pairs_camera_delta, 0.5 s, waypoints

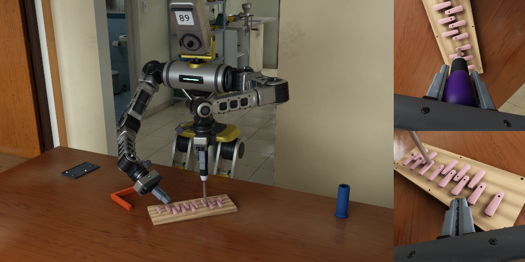R -113 257 1691, 73 65 -19, -48 30 -83, 2. L 25 117 1628, 3 94 33, 20 -33 92, 34. Base. Camera 829, -2 -94 -33

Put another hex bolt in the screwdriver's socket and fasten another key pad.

R: position x=+0 y=+7 z=+1 rotation rx=-0.1 ry=+0.0 rz=+0.2 grip=+2 | L: position x=+1 y=+7 z=+2 rotation rx=+0.1 ry=-0.3 rz=+0.3 grip=-10 | base forward=+0 left=+0 turn_left=+0.0
